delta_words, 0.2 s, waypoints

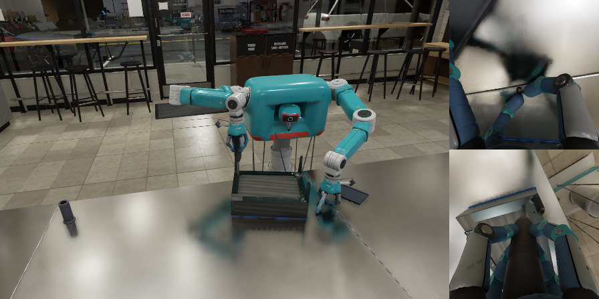R 41 575 1152, 3 100 -1, 92 -2 39, 25, tips 0 -19 122, 18 0 122, 0 20 122, -19 0 122. L 429 795 1032, 0 100 0, 71 0 -71, 6, tips 0 10 111, 96 0 108, 0 -10 111, -95 0 110. Base. Camera 793, -1 45 89, 100 3 0

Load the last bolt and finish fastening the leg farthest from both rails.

R down 7 tipaway 1 close 15t500525484i466502476m502465475r535502474 L left 1 down 2 near 1 tipaway 0 open 6t500503502i498500502m500497502r498500499 B500500500
